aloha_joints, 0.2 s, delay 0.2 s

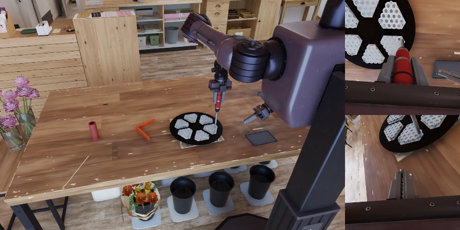R joints 53 40 -103 78 -16 27 -117, 432 -32 857, 0 83 -55, 89 -25 -37, 2. L joints 97 18 -127 83 -57 11 -24, 513 108 962, -1 0 -100, 0 -100 0, 29. Torso joints 873. Base. Camera -520 563 1644, 80 -16 -58, -20 -98 -1
[1.694, 0.309, -2.209, 1.455, -0.988, 0.186, -0.413, 0.27, 0.920, 0.696, -1.792, 1.368, -0.271, 0.469, -2.040, 0.02, 0.873, 0.000, 0.000, 0.000]

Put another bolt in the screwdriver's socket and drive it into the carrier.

[1.688, 0.309, -2.211, 1.456, -0.979, 0.174, -0.411, 0.00, 0.797, 0.595, -1.752, 1.112, 0.009, 0.878, -2.317, 0.00, 0.873, 0.000, 0.000, 0.000]
